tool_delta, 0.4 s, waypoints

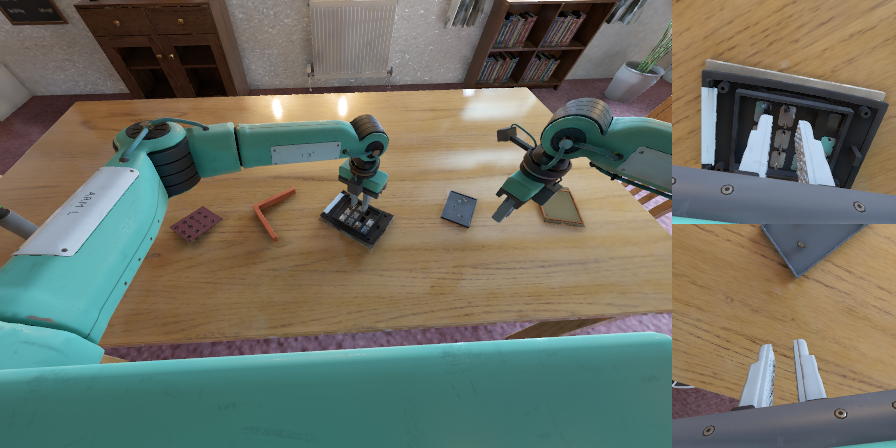R 364 443 347, 0 100 0, 82 0 57, 18. L 63 534 452, 0 100 0, 82 0 -57, 22. Base. Head -3 54. Camera 576, 0 81 58, 100 0 0

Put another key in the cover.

R500500500 L459464458500500468506 B500500500
